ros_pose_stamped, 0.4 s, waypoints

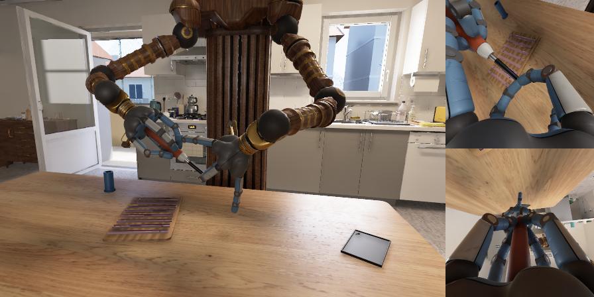R 638 -82 245, 3 79 -61, -60 50 62, 21, tips 0 -20 179, 21 -4 178, 3 21 177, -19 3 177. L 636 20 166, -28 -74 -62, -96 21 18, 0, tips 0 7 162, 141 0 162, 0 -8 163, -141 0 162. Base. Camera 1362 241 408, -96 -21 -20, -22 98 1
right_pose: {position: {x: 0.6379, y: -0.0818, z: 0.2447}, orientation: {x: -0.277, y: 0.854, z: 0.414, w: 0.149}}
right_gripper: {position: 0.0212}
right_thumb: {thumb_x: 0.0000, thumb_y: -0.0200, thumb_z: 0.1787}
right_index: {index_x: 0.0208, index_y: -0.0036, index_z: 0.1782}
right_middle: {middle_x: 0.0033, middle_y: 0.0208, middle_z: 0.1770}
right_ring: {ring_x: -0.0194, ring_y: 0.0030, ring_z: 0.1766}
left_pose: {position: {x: 0.6356, y: 0.0200, z: 0.1658}, orientation: {x: 0.592, y: -0.676, z: 0.206, w: 0.387}}
left_gripper: {position: 0.0000}
left_thumb: {thumb_x: 0.0000, thumb_y: 0.0073, thumb_z: 0.1625}
left_index: {index_x: 0.1412, index_y: 0.0000, index_z: 0.1616}
left_middle: {middle_x: 0.0000, middle_y: -0.0080, middle_z: 0.1626}
left_ring: {ring_x: -0.1408, ring_y: -0.0003, ring_z: 0.1618}
base: {forward: 0.0000, left: 0.0000, turn_left: 0.000}

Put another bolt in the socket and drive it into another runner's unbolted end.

right_pose: {position: {x: 0.6376, y: -0.0818, z: 0.2451}, orientation: {x: -0.277, y: 0.854, z: 0.413, w: 0.148}}
right_gripper: {position: 0.0062}
right_thumb: {thumb_x: 0.0010, thumb_y: 0.0071, thumb_z: 0.1607}
right_index: {index_x: -0.0222, index_y: -0.0014, index_z: 0.1452}
right_middle: {middle_x: 0.0007, middle_y: -0.0189, middle_z: 0.1471}
right_ring: {ring_x: 0.0176, ring_y: 0.0010, ring_z: 0.1486}
left_pose: {position: {x: 0.6350, y: 0.0181, z: 0.1677}, orientation: {x: 0.592, y: -0.676, z: 0.206, w: 0.387}}
left_thumb: {thumb_x: 0.0000, thumb_y: 0.0061, thumb_z: 0.1616}
left_index: {index_x: 0.1403, index_y: 0.0000, index_z: 0.1623}
left_middle: {middle_x: 0.0005, middle_y: -0.0072, middle_z: 0.1616}
left_ring: {ring_x: -0.1404, ring_y: -0.0003, ring_z: 0.1622}
base: {forward: -0.0001, left: 0.0000, turn_left: 0.000}
